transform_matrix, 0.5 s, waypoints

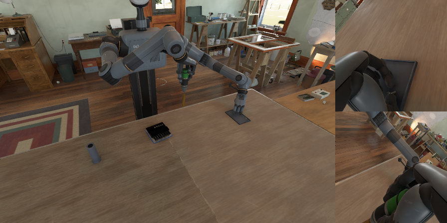R 506 82 355, -2 0 -100, -37 93 1, 26, tips 17 17 124, 24 58 125, 6 61 124, -14 43 56. L 499 507 4, 0 0 -100, -75 67 0, 2, tips 17 -33 107, 25 -60 109, 6 -44 75, -13 -41 66. Base. Camera 1181 -288 722, -74 30 -60, 38 92 -2
right matrix: -0.927 -0.374 -0.025 0.506 -0.374 0.927 0.004 0.082 0.021 0.013 -1.000 0.355; gripper: 0.026; thumb: 0.017 0.017 0.124; index: 0.024 0.058 0.125; middle: 0.006 0.061 0.124; ring: -0.014 0.043 0.056
left matrix: -0.666 -0.746 -0.001 0.499 -0.746 0.666 -0.003 0.507 0.003 -0.001 -1.000 0.004; gripper: 0.002; thumb: 0.017 -0.033 0.107; index: 0.025 -0.060 0.109; middle: 0.006 -0.044 0.075; ring: -0.013 -0.041 0.066
base: 0.000 0.000 0.000

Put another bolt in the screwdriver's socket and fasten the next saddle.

right matrix: -0.927 -0.374 -0.024 0.506 -0.374 0.928 0.004 0.082 0.020 0.012 -1.000 0.356; gripper: 0.011; thumb: 0.018 0.046 0.117; index: 0.024 0.047 0.121; middle: 0.006 0.044 0.115; ring: -0.013 0.043 0.056
left matrix: -0.666 -0.746 -0.001 0.499 -0.746 0.666 -0.003 0.508 0.003 -0.001 -1.000 -0.001; index: 0.025 -0.059 0.109
